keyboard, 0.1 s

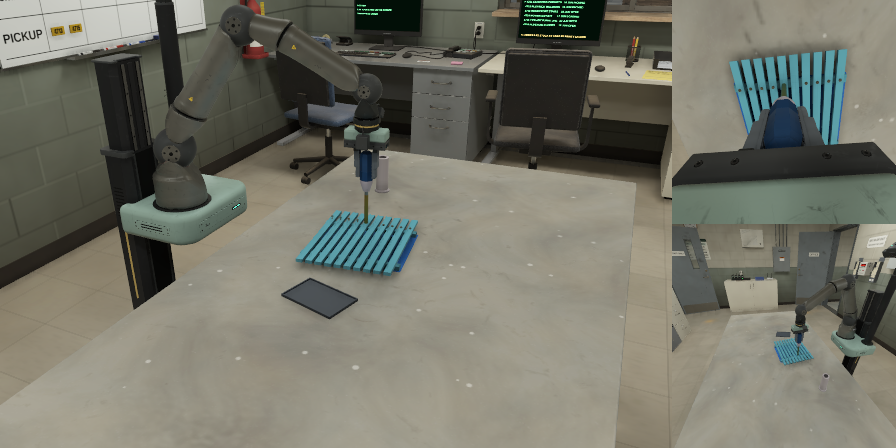R 73 553 1508, 0 100 0, 94 0 -33, 33. Base. Camera 725, -1 42 91, 100 2 0

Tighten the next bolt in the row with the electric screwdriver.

> r7 x11
